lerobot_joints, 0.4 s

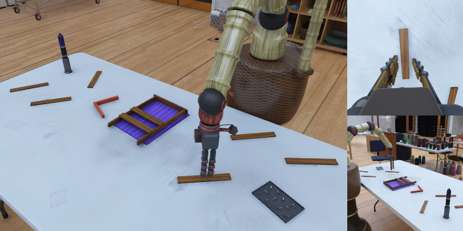R joints -39 44 24 72 0 39 56, 558 432 61, 1 0 -100, -28 -96 -1, 44. Torso joints 255. Base. Camera 941 1106 828, -29 -76 -58, -93 36 0
{"j1.pos": -39.3, "j2.pos": 43.6, "j3.pos": 24.3, "j4.pos": 72.3, "j5.pos": -0.1, "j6.pos": 39.2, "j7.pos": 55.7, "grip.pos": 33, "t1.pos": 255.0, "forward.pos": 0.0, "left.pos": 0.0, "turn_left.pos": 0.0}

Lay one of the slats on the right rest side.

{"j1.pos": -39.3, "j2.pos": 46.8, "j3.pos": 24.8, "j4.pos": 70.4, "j5.pos": -0.1, "j6.pos": 37.5, "j7.pos": 55.7, "grip.pos": 33, "t1.pos": 255.0, "forward.pos": 0.0, "left.pos": 0.0, "turn_left.pos": 0.0}
